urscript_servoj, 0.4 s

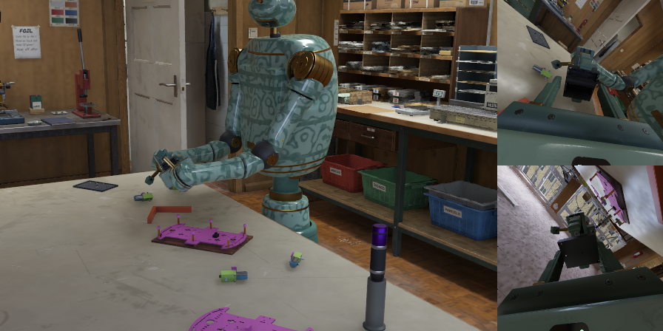R joints 12 -5 1 79 121 -95 -128, 448 -13 149, 20 97 11, -46 19 -87, 62. L joints 30 -8 8 66 120 -132 -16, 454 9 151, -20 -97 -12, -87 12 48, 69. Torso joints 364. Base. Camera 1173 1871 626, -46 -86 -23, -88 47 1
servoj([0.2176, -0.0827, 0.0214, 1.3788, 2.1092, -1.6561, -2.2345]) # right
rq_move(111) # right
servoj([0.5167, -0.1475, 0.1376, 1.1435, 2.0954, -2.3097, -0.2779]) # left
rq_move(95) # left
set_torso([0.364])
set_base([0.000, 0.000, 0.0000])

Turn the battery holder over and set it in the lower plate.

rq_move(135) # right
servoj([0.5125, -0.1639, 0.1376, 1.1429, 2.0689, -2.2928, -0.2949]) # left
